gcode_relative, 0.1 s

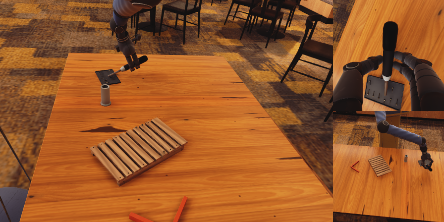R 814 200 73, 37 24 -90, 3 -97 -25, 23, tips 0 -24 176, 15 22 177, -15 21 178. Base. Camera 274 -962 708, 46 67 -58, 86 -50 10

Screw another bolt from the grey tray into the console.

G91 G1 X0.0 Y0.0 Z0.0 A0.2 B0.0 C0.0 S8.0
